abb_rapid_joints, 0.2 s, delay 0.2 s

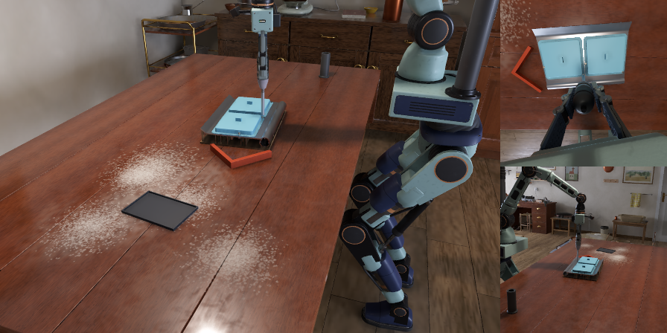R joints -14 24 8 99 -5 59 7, 484 164 198, -1 -3 -100, 30 -95 2, 36. Torso joints 307. Base. Camera 98 1337 554, 30 -82 -49, -94 -34 0
MoveAbsJ [-14.2,23.9,8.0,98.8,-4.9,59.2,6.9], vmax, fine, tool0;
g_MoveTo 36.0;
Set_torso [306.7];
Set_base [0.0,0.0,0.0];

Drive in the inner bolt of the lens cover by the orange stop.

MoveAbsJ [-14.2,24.0,8.0,99.0,-4.9,58.7,7.0], vmax, fine, tool0;
g_MoveTo 26.3;
Set_base [0.0,0.2,0.0];
